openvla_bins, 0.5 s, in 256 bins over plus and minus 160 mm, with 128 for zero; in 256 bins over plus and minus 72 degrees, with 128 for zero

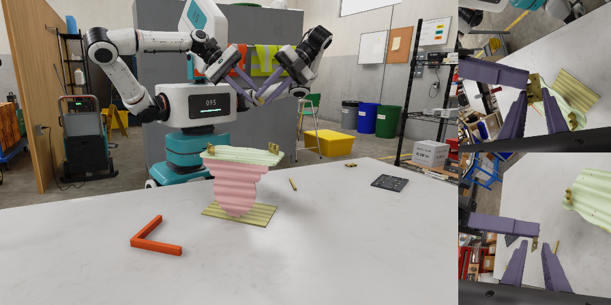R 82 -190 953, 72 70 -3, -70 72 5, 26. L 108 -175 925, -69 72 5, 69 64 33, 27. Base. Camera 409, 0 -96 -27

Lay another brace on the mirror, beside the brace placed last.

135 135 128 128 128 128 52 128 128 128 128 128 128 0 128 128 128
